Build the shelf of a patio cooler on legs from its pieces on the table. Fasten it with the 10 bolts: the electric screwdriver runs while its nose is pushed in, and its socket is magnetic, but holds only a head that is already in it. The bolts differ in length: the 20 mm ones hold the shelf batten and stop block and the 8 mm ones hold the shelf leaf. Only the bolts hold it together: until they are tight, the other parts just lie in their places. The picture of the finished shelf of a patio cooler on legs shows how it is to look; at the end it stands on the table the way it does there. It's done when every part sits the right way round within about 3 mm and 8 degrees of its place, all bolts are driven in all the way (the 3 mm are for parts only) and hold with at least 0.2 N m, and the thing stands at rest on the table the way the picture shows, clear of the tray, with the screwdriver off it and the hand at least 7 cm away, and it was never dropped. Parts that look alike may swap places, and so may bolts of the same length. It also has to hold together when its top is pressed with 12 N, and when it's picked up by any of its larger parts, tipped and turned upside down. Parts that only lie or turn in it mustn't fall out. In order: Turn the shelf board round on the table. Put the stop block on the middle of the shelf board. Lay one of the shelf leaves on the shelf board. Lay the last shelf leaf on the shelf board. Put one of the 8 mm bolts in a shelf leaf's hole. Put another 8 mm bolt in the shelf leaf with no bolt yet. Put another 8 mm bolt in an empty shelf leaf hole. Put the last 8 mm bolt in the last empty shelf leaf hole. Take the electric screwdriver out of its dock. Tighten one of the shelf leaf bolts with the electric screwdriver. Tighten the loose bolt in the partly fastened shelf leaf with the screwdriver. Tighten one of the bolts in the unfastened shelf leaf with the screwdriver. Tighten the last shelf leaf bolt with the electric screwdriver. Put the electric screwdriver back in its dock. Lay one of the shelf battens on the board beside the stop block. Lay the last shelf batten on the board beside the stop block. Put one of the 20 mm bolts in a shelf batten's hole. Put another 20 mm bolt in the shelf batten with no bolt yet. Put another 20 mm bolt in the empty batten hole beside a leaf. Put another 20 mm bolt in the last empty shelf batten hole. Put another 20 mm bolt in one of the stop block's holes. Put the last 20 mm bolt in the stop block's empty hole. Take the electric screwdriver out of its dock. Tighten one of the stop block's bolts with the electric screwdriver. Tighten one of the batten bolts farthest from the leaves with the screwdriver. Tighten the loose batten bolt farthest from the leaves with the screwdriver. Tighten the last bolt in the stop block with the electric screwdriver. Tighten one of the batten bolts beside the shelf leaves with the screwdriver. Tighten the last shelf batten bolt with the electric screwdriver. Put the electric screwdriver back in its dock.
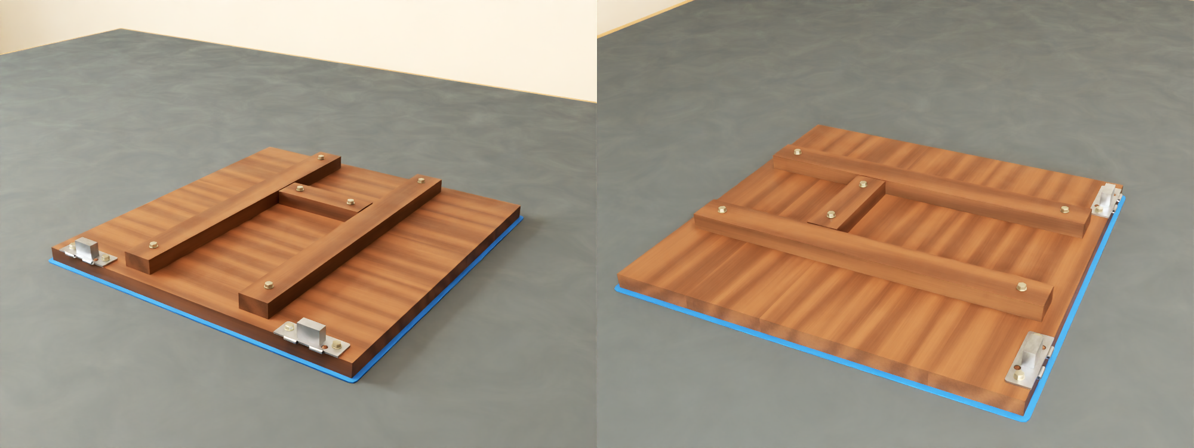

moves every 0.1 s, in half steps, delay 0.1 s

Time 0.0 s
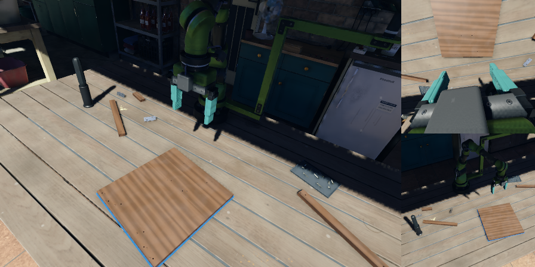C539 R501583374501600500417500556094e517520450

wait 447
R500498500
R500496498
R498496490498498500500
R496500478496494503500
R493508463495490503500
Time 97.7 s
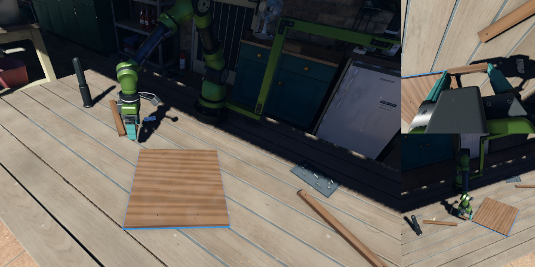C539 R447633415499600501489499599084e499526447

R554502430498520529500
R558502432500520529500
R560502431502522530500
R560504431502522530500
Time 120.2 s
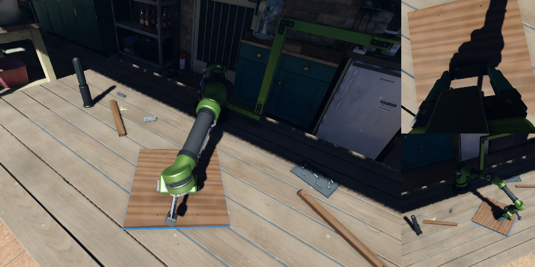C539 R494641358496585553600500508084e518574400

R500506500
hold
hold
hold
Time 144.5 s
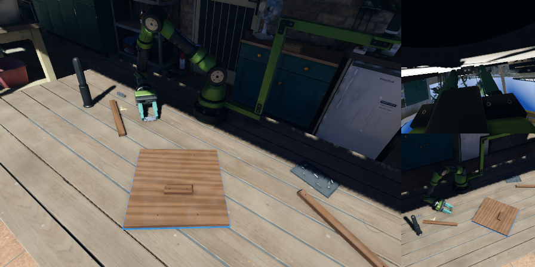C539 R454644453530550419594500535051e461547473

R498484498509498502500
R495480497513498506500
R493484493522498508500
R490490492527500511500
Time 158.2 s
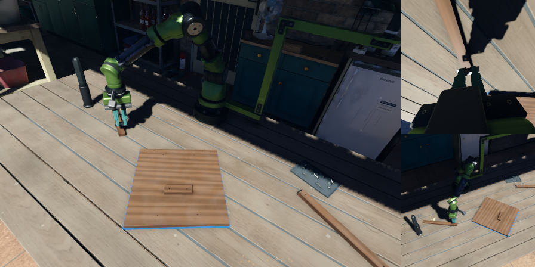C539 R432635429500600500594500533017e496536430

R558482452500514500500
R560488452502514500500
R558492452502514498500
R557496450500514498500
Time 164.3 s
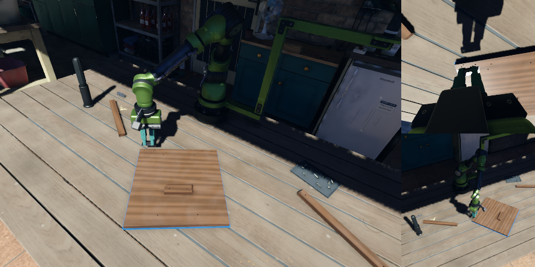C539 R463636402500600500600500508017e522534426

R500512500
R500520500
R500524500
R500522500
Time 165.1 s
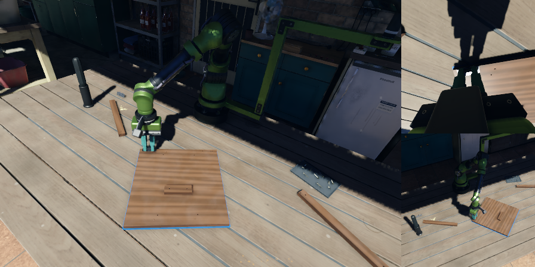C539 R463643402500600500600500508017e521537422

R500502500
R500502500
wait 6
R500500500500502500515
R500500500500502500510
hold
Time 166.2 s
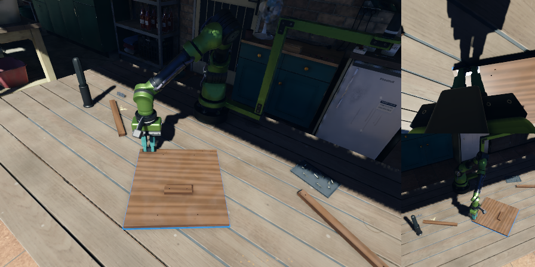C539 R463643402501600500600499508017e520537422

hold
hold
hold
hold
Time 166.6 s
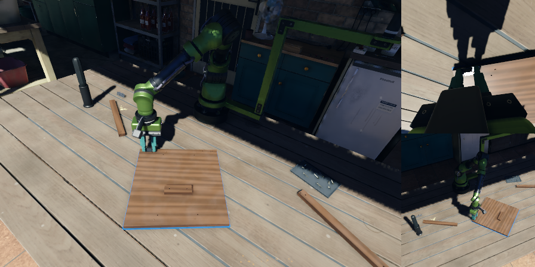C539 R463643402500600500600500507027e520537422

R500496500
R500490500500500500517e507498503
R500480500
R500472500
R502474500
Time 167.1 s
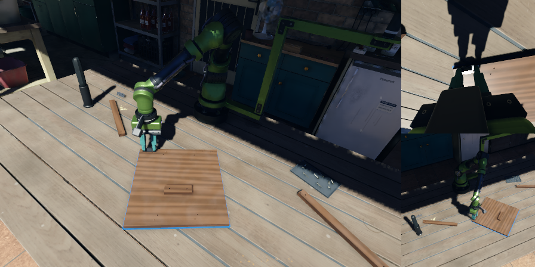C539 R463642402500600500600500507027e522537422

R500480500
hold
hold
R500500500
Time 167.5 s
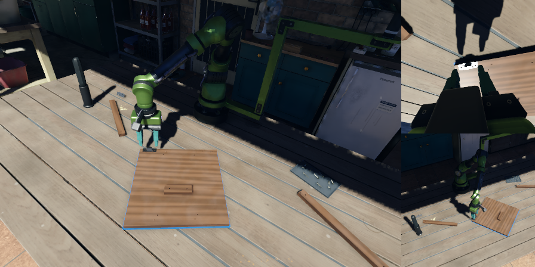C539 R463637402500600500600500507044e523535425

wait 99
R500496500
R498492502498500500500
R491484508496502499524
R482474520492504500500
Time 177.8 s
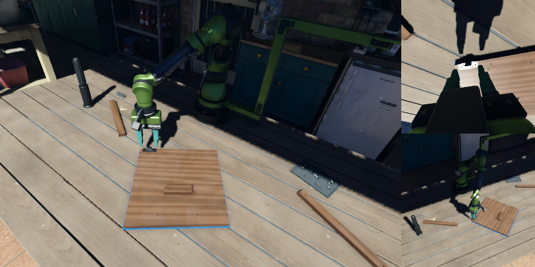C539 R463636403500600500600500507044e523534425

R470470534488508500500
R456474547484510499500
R446480558482512500500
R446488566482514500500
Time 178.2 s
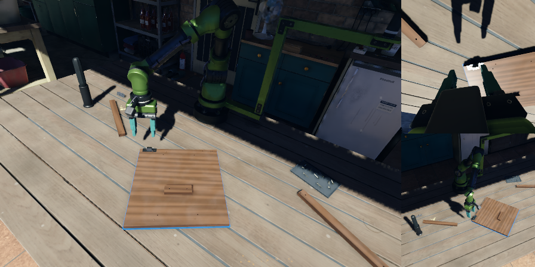C539 R456630410500600491600500502064e518529433

R446492568480514500500
R446494570480512500500
R449496571482512502500
R449500573482512502500
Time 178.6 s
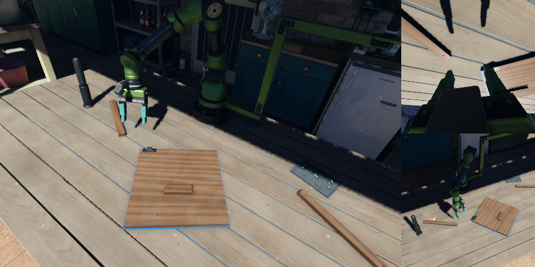C539 R444628425499597476600499492068e508526441

R450500575480512504500
R450500575480512504500
R452500575482512503500
R452498577482514503500
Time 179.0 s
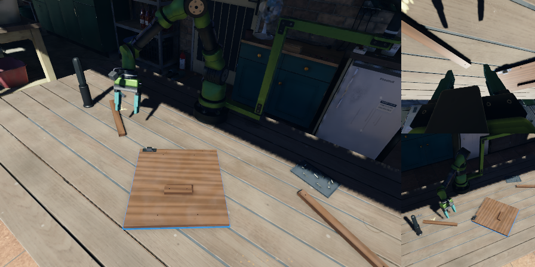C539 R433628441494592462599500483068e496526448

R454498576480514504500
R457500580481512506500
R455502580483512505500
R455504580483512505500
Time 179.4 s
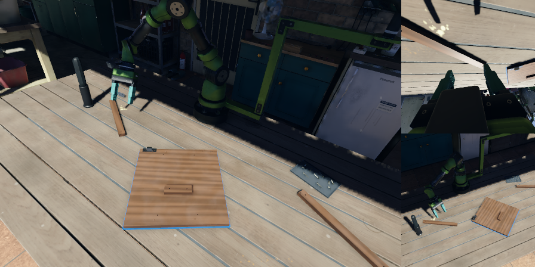C539 R424627456488587452597499475068e483530455

R459506581481514506500
R462508585481514508500
R466510584483512507500
R471510581483512507500
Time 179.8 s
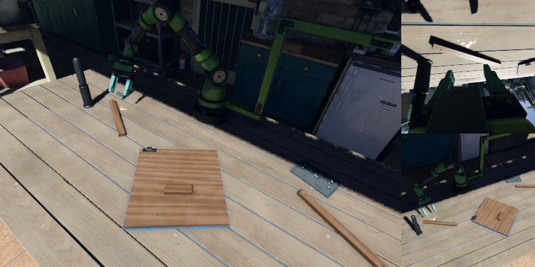C539 R414629477478577440593500464068e471537467

R475514578483514507500e458544555
R474518576483514507500e454556544
R478522563485512507500e458560537
R483526550489508506500e467554529
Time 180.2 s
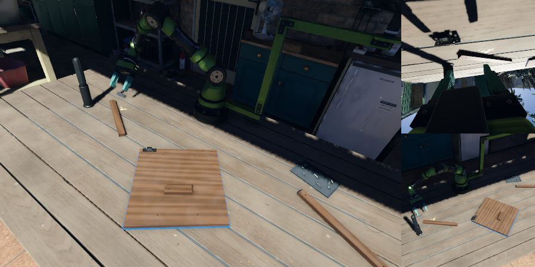C539 R409631492469569434590499457068e461547480

R488524533493506505500e475542517
R495518515496504503500
R497510505498502502500e491516498
hold
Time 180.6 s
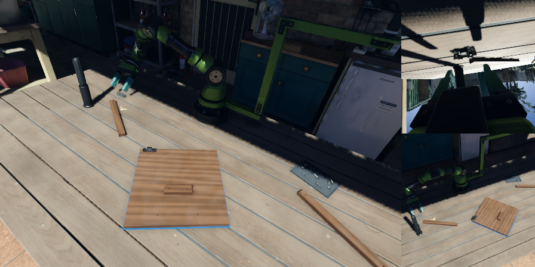C539 R405637502462562431588500452068e456556484

R500502500
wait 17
R500500500500500500496
R500506500
R500512498e492514491
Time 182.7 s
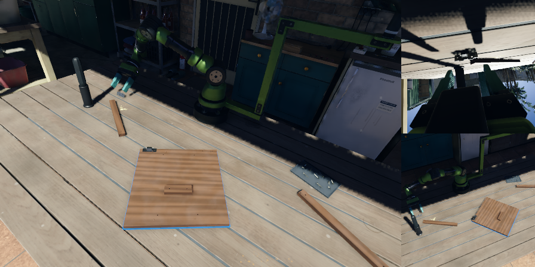C539 R405637502462561431588500452068e455557484

R502520498
R502524500500502500497e486526493
R500524502
R500520502e489526494
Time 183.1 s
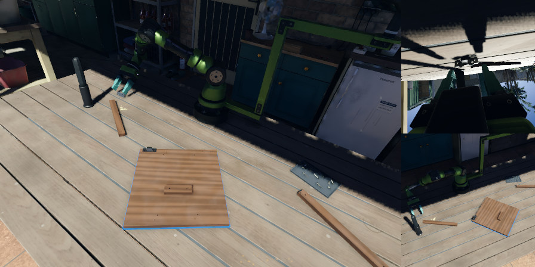C539 R405640502462561431587500452061e453561482

R500514502
R500508500e493516493
hold
hold
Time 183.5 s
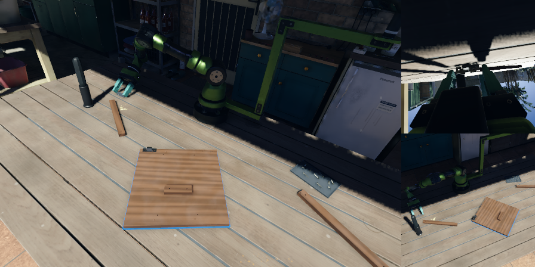C539 R406644502461561431587500451061e451565481

R500500500500500500496
hold
hold
R500500500500500500496
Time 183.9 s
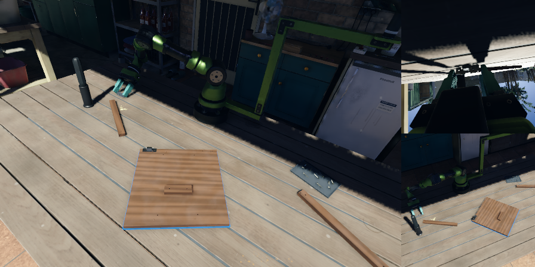C539 R406645502461562431587500451057e451565481

hold
R500500500500500500496
hold
R500500500500500500496
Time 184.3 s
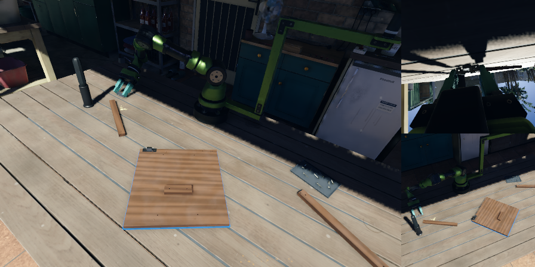C539 R406645502461562431587500451051e451565481

hold
R500500500500500500496
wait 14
R500496498
R500492498500498500500
R502484491502494498500
R504474481505490497500
R508472466511484496500
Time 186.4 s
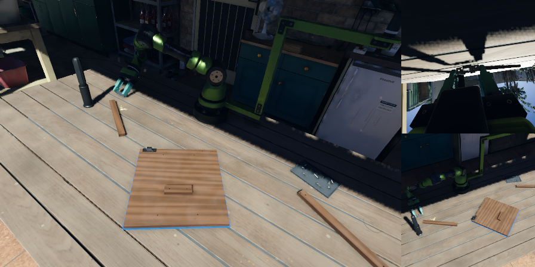C539 R406643501463562431588500453051e451564480

R513476451515478493500
R516480438517474493500
R520480427517470495500
R523486422519470494500e526476424
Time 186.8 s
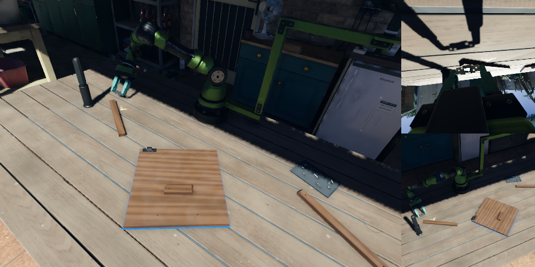C539 R408638493474569433593500464051e454557470

R525492418519470494500
R526494415520470496500
R528494417520470498500
R531494418520470500500
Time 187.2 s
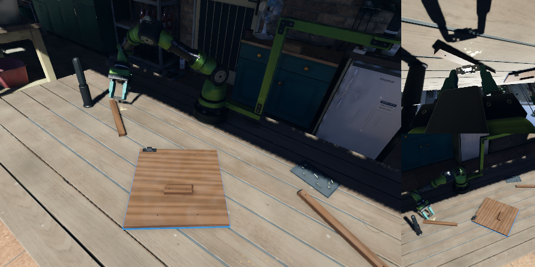C539 R413635473493581441599500489051e461552453

R534496422520470500500e553488426
R534498422520470500500
R534498422521470502500
R534498422519470504500
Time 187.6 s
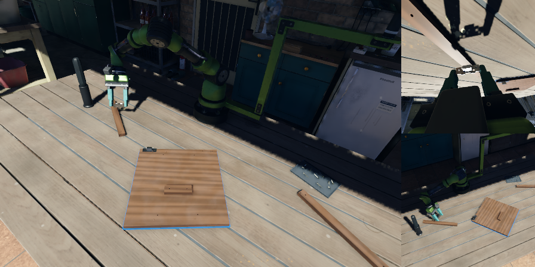C539 R420634455505589455599500512051e472549437

R536498424519470504500
R540498425519470504500e572500443
R543500426520470506500
R543500426518470509500
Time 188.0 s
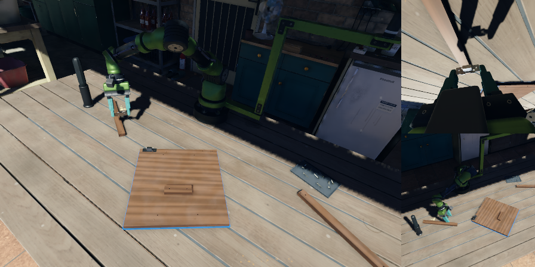C539 R428634438511595471594500534051e487548424

R541500427518472509500
R541500429516472509500
R543500428516470511500
R549500429517470513500e586516471
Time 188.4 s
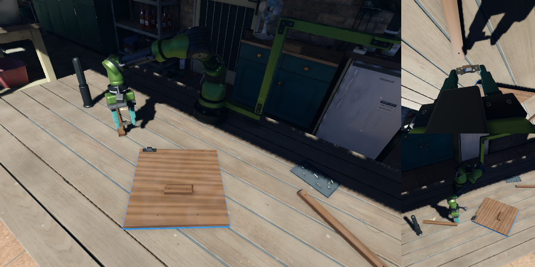C539 R436634424509598485586500552051e504548415

R552498431515470513500
R552498431515470513500
R552500431515470513500
R552502433513470516500
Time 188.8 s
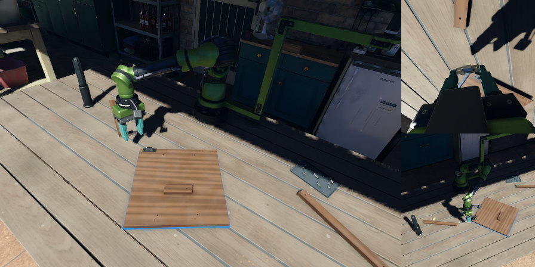C539 R447633408501600498571500570051e523551410

R553502437511472516500e581526496
R555502438509472516500
R555504440509470516500
R555504440510470518500
